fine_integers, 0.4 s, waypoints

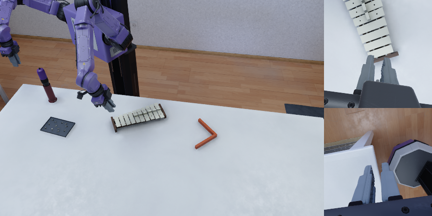R 472 -222 141, 0 0 -100, -87 -49 0, 16. L 369 461 137, -31 19 -93, 84 51 -17, 16. Base. Camera 885 1217 1040, -53 -45 -72, -64 77 -1
47235,-22193,14137,-27122,15834,1,1572,36881,46131,13741,-13988,-23921,-147,1579,0,0,0

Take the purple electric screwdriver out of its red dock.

47225,-22190,14125,-27159,15732,-14,1572,41084,35639,18244,-22557,-18025,1389,6045,-1,0,11
